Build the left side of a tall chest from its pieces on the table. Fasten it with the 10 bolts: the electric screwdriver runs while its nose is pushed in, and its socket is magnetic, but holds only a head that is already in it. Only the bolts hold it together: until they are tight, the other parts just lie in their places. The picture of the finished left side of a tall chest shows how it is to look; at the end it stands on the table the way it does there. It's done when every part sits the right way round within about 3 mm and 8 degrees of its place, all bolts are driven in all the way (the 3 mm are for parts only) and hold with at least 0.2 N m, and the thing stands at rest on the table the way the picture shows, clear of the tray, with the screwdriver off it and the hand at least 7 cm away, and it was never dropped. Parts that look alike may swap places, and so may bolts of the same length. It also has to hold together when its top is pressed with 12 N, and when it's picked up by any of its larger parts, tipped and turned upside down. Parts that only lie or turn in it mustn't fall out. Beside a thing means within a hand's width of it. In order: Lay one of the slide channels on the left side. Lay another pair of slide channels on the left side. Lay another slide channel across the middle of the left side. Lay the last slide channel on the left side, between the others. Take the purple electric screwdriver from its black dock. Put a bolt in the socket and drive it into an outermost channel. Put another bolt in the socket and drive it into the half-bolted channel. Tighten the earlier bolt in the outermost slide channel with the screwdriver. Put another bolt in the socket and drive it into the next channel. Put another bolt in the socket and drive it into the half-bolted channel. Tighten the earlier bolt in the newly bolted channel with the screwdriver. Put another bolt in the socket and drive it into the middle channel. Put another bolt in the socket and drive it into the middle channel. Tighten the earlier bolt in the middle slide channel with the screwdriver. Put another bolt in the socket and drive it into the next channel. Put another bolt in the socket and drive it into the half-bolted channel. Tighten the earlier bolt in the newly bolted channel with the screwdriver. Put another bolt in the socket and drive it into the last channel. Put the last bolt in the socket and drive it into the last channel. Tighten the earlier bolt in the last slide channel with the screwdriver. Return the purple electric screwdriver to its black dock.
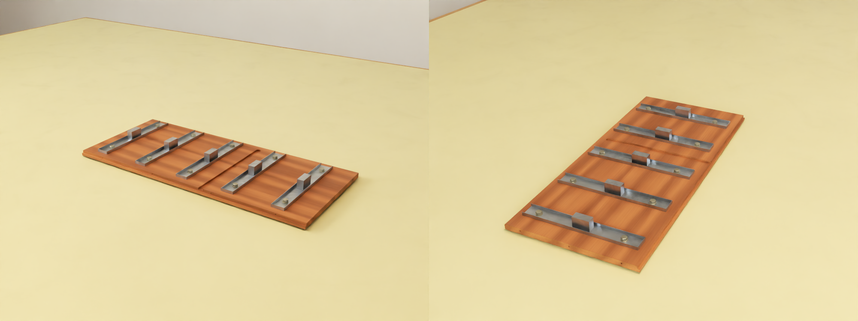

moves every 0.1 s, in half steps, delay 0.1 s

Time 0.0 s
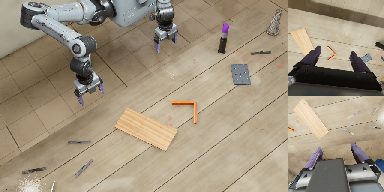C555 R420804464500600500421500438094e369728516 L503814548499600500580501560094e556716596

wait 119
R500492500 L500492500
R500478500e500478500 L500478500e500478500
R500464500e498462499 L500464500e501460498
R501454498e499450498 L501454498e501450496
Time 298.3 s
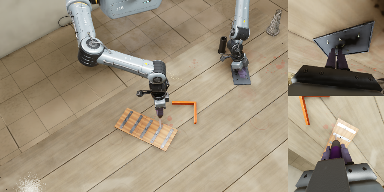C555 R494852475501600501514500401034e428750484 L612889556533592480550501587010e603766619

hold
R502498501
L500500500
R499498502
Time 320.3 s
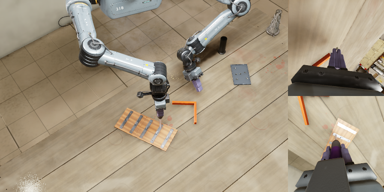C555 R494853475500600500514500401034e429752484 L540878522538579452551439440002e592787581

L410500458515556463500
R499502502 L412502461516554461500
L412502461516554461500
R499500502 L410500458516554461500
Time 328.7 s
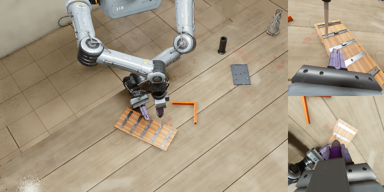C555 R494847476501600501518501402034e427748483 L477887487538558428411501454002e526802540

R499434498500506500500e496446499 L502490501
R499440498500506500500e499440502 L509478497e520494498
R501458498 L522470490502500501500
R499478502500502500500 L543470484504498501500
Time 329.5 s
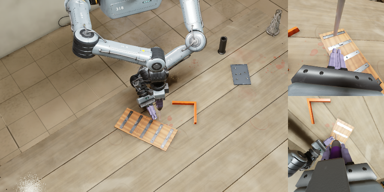C555 R494833475501600501514500401034e425737483 L490879481537561430412501453002e543796539

L518490481
L510492486
hold
hold
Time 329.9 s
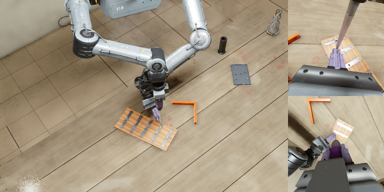C555 R494833475501600500514500401034e425737483 L494877478537562431412501453002e545795539

hold
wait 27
L500498500
L500496500
L500494500
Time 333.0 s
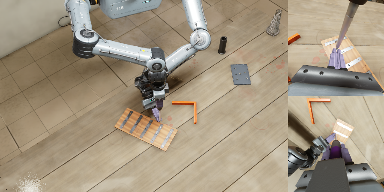C555 R494834475501600501514500401034e425737483 L493877478537562431412501453002e545795539

L500494500
L500494500
L500494500
L500494500
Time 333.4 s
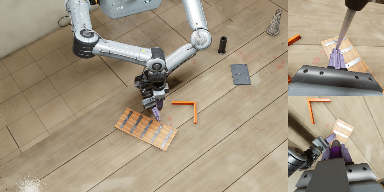C555 R494834475501600501514500401034e425737483 L494875478537562431412501453002e546795539

hold
L501498498
hold
hold
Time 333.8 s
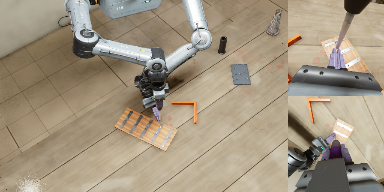C555 R494833475501600500514500401034e425737483 L494875478537562431412501453002e546795539

L500498500
hold
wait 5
R501498498500494500500
R500498500500460500500 L500498500
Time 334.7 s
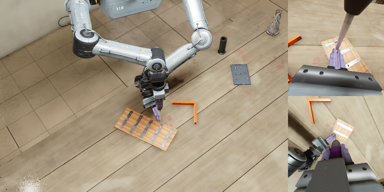C555 R494833475501600501514501401034e425737483 L494875478537562431412501453002e546795539

R500500500498422499500
R500500500498408499500e511472505 L500496500
R500500500498406501500
R500500500498406501500
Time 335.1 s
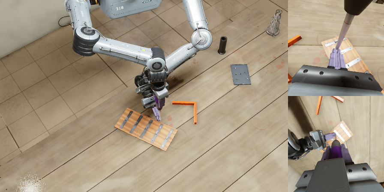C555 R494833475501600501566500425034e427732484 L494875478537562431411501453001e546794539

R500502500500406500500e514474510
R498500499500406500500
R500500500498404499500
R500500500498406501500
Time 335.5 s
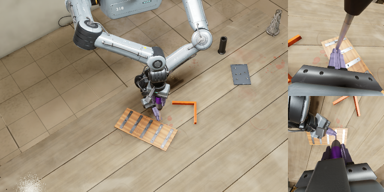C555 R495833476500600501599500489034e430726486 L494875478537562431412501453001e547796539

R500500500498412499500e517472512 L500496500
R498500499500446500500
hold
R500502500500498500500
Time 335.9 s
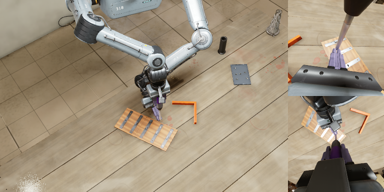C555 R495833476500600500592500539034e432722488 L493874478537562431411501453002e546795539

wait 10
L500498500
hold
hold
hold
hold
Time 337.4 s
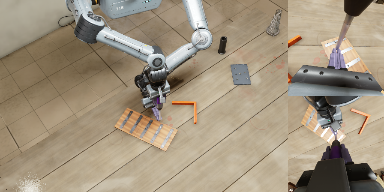C555 R495833476500600500592500539034e431722488 L494874478537562431412501453002e546795539

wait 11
L500498500500500500514
L500498500500500500508
hold
hold
L500500500
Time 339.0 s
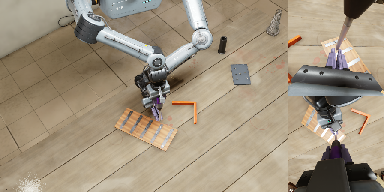C555 R494834476500600501592500539034e432722488 L494874478537562431412501453010e546795539

hold
L499500502
L495500509
L491500522
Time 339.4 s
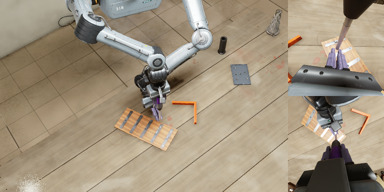C555 R495834476500600500592500539034e432722488 L493874478537562431412501453010e546795540

L490498541501500502500
R501498498500502500500 L498498556502498507500
R499500496500512500500 L524500559506496514500
R497504491500526500500 L549502559508496521500
